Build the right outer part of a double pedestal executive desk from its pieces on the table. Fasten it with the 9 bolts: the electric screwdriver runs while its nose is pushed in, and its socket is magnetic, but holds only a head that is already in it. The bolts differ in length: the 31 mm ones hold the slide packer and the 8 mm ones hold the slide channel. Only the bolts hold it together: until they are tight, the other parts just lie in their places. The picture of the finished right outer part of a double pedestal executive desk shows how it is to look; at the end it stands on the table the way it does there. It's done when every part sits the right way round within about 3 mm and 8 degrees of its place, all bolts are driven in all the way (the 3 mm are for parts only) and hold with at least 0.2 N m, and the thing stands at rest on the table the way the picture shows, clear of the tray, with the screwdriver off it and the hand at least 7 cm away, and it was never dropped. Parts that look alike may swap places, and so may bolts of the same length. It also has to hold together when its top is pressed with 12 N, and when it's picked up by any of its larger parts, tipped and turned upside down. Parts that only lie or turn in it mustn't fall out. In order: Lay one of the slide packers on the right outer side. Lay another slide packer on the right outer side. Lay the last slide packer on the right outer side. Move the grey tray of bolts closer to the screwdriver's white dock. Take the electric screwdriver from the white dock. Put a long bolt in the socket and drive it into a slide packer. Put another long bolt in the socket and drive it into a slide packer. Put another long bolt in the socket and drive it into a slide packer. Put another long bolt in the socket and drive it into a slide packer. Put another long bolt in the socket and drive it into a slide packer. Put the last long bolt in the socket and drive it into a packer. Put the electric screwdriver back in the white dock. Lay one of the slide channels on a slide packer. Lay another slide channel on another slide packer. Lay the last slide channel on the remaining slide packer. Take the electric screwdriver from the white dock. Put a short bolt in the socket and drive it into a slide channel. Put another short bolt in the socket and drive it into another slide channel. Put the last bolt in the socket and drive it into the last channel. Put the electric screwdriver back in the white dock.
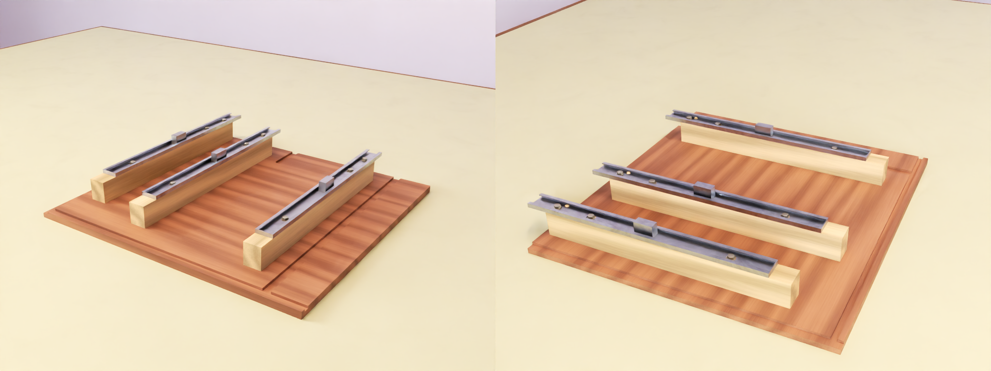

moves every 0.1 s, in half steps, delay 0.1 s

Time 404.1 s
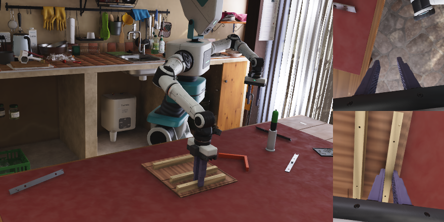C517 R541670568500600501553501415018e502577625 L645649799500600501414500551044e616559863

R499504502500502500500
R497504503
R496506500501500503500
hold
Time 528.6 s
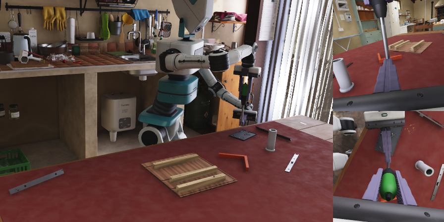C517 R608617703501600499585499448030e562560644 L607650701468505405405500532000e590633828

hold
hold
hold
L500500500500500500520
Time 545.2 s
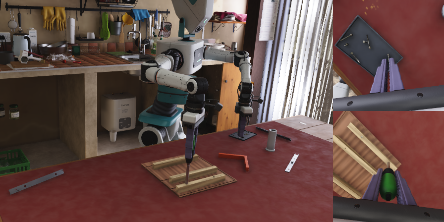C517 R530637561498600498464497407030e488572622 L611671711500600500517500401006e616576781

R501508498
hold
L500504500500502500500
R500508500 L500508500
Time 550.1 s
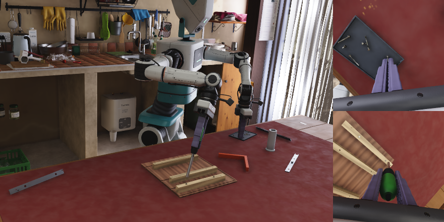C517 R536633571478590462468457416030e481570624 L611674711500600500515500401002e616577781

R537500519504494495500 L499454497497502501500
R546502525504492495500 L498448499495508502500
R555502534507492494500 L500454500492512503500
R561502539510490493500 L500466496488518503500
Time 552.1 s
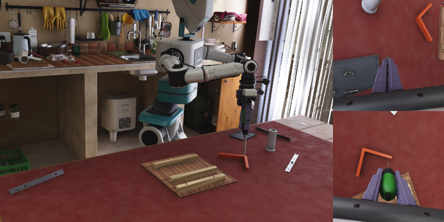C517 R596626623506599487505487401030e521574621 L609657705480579442440444444002e621585818

R534480566505486498500 L498496495473522488500
R532476569505486498500 L496494494472522489500
R531476571507484499500e542490510 L498494495473520488500
R530474569507484499500 L500494496474518486500
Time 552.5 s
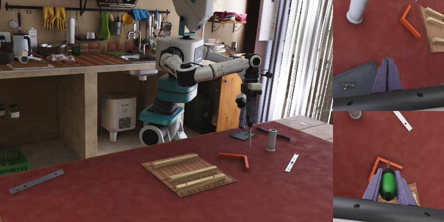C517 R604622638508599492515491402030e530573623 L608656704476568430427440467002e618594825

R526472569504484500500 L498492495474518486500
R524474572504484500500 L498492495472516485500
R521476575504484502500 L500494496470516484500
R515474577504484502500e544484520 L500494496471514482500
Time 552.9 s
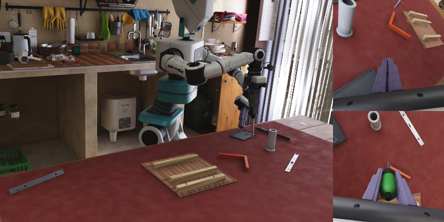C517 R610617654508600497528495404030e540571627 L608655703473555421417445489002e613604830

R512474576504484502500e537470519 L499494497473514483500
R508476574504482502500 L499494497473512483500e473550512
R506478575501482503500e535472525 L500494496471512482500
R501476575501484503500e532458526 L500492496470510480500
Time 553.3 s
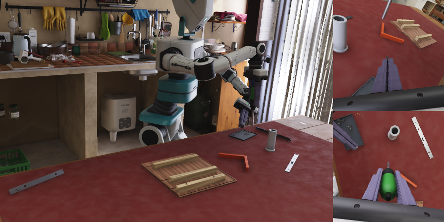C517 R612612671507600500540497408030e548566632 L608654702471541414411456509002e607615832

R497472573501484503500 L499490497470510480500
R493478574500482504500e533464528 L496492498472508480500
R491484573500482504500e530462531 L497494497472506480500
R490484570500484504500 L499494497470506480500
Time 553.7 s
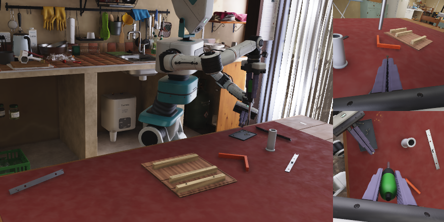C517 R611607688504600501552498414030e556557639 L608651702469525408407473524002e598624832

R488486560500486504500 L499494497472506480500
R491488549498488504500e522480525 L502492496473502481500
R493494534499490502500e513476519 L501494498477502483500
R494498524499494502500 L500496500483502488500
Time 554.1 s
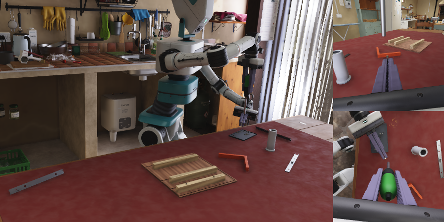C517 R609605700501600500560499420030e561553645 L608650701469510405405493530002e591631829

R496502514e501490507 L498498499490500493500
R498504504 L499498497495500496500
R500502500 L500498500
hold
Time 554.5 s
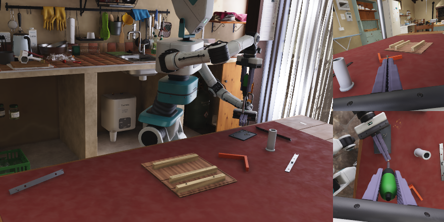C517 R608605702501600499562499421030e561552646 L608650701469505405405500531002e590633828

R500500500
L500500500498500499500
hold
hold
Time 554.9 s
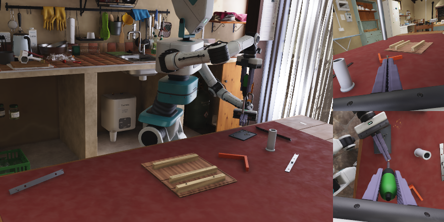C517 R608606702501600500562499421030e561552646 L608650701469505405405500531002e590634828

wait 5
R500506500
R500516500
R500524500
R502528501
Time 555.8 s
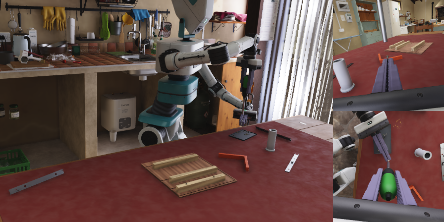C517 R608608702501600500562499421030e561553645 L608650701469505405405500531002e590634828

R502528501
R500524500
R500516500
R500510500
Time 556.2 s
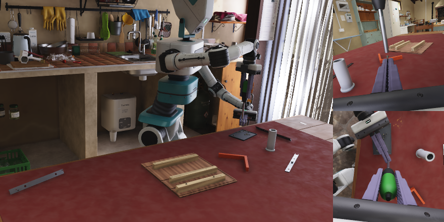C517 R609614702501600500562499421030e561556645 L608650701469505405405500531002e590634828

R500508500
R500508500
R498508499
R498510499498500499500
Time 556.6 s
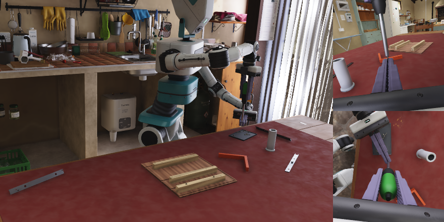C517 R609616702501600500562499421030e561557644 L608650701469505405405500531002e590634828

R498512499
R498514499
R498516499
R498514499 L498496499499500502490
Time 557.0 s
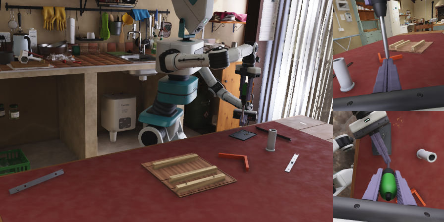C517 R608618702501600499562499421030e561558644 L608650701469506405405500531000e590633828

R498512499
R500510500
R500508500 L500492500497500501507
L501492498497500501490
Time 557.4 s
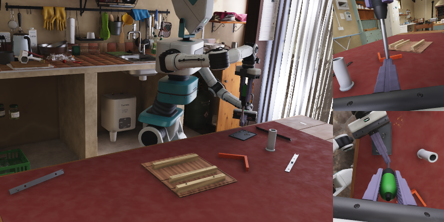C517 R608619702501600499562499421030e562558644 L608651701468506405405500532000e590633828

R500502500 L500494500
R500496500
R498496499
R500498500
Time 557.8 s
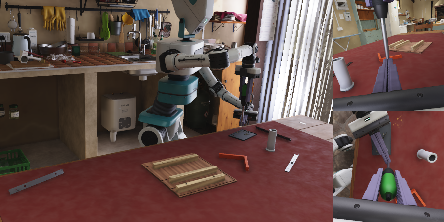C517 R609617702500600499562499421030e562558644 L608650701468506405405500532000e590633828

L500498500498500499500
hold
R500502500
hold
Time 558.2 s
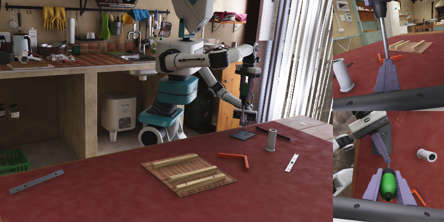C517 R608617702501600499562499421030e562557644 L608650701468505405405500532000e590634828

hold
hold
hold
hold
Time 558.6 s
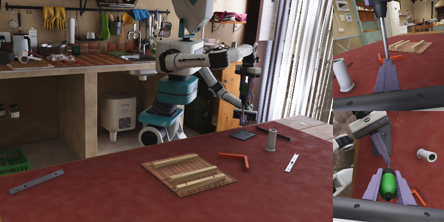C517 R608617702501600499562499421030e562557644 L608650701468505405405500532000e590633828

hold
hold
hold
hold
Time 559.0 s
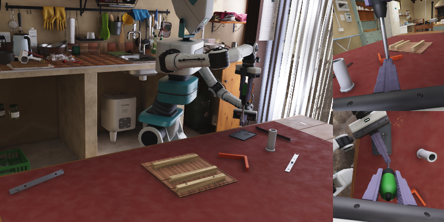C517 R608617702501600499562499421030e562557644 L608650701468505405405500532000e590633828

hold
hold
hold
hold
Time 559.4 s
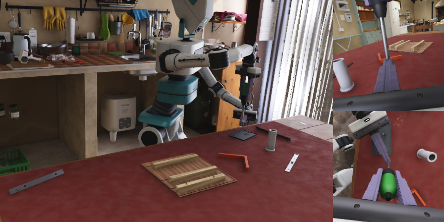C517 R608617702501600499562499421030e562557644 L608650701468505405405500532000e590634828

hold
hold
L500498500500500500520
hold
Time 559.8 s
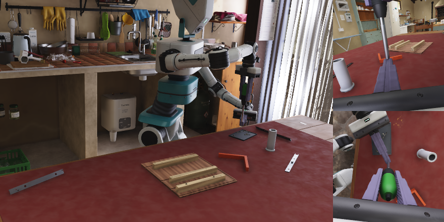C517 R608617702501600499562499421030e562557644 L608650701468505405405500532000e590633828

hold
hold
hold
L499504502
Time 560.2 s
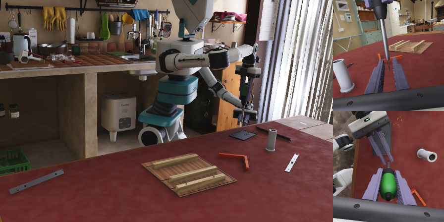C517 R608618702501600499562499421030e562558644 L608649701468505405405500532020e590633828

L500504504
R499494502 L505506513
R498494499 L510508522501500498500
R497494492500502500500 L510508526504500495500
